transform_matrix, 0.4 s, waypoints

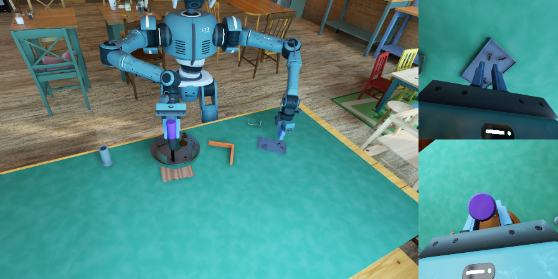R 645 -146 260, 58 -5 -82, -9 -100 0, 35. L 476 415 59, 0 0 -100, 100 6 0, 17. Base. Camera 1368 -167 876, -73 17 -66, 18 98 6
right matrix: 0.812 -0.094 0.576 0.645 -0.077 -0.996 -0.054 -0.146 0.578 -0.001 -0.816 0.260; gripper: 0.035
left matrix: -0.064 0.998 -0.001 0.476 0.998 0.064 -0.005 0.415 -0.005 -0.001 -1.000 0.059; gripper: 0.017
base: 0.000 0.000 0.000

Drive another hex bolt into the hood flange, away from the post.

right matrix: 0.813 -0.105 0.573 0.645 -0.086 -0.994 -0.061 -0.146 0.576 0.000 -0.817 0.256; gripper: 0.001
left matrix: -0.060 0.998 0.002 0.476 0.998 0.060 -0.006 0.414 -0.006 0.001 -1.000 0.059
